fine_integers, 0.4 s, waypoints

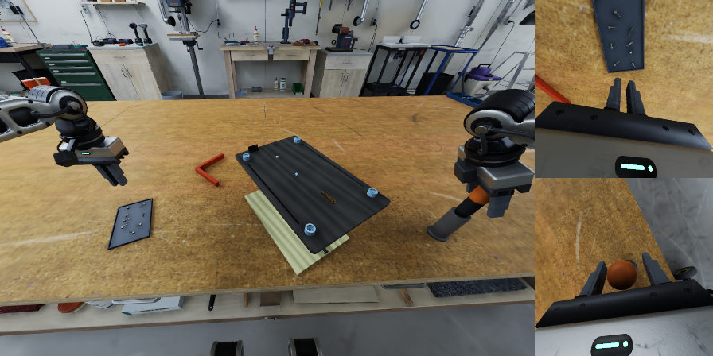R 368 -489 146, -13 -49 -86, -97 25 0, 62. L 498 396 109, 0 0 -100, -2 100 0, 11. Base. Head -2 42. Camera 124 -3 445, 74 -3 -67, -3 -100 0
36832,-48940,14615,16520,-21238,4415,6226,49785,39628,10937,259,-31403,-20,1111,0,0,0,-341,7340

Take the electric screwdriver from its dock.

36829,-48975,14547,16529,-21240,4431,2226,49789,39613,10944,259,-31401,-19,1111,0,0,0,-354,7340
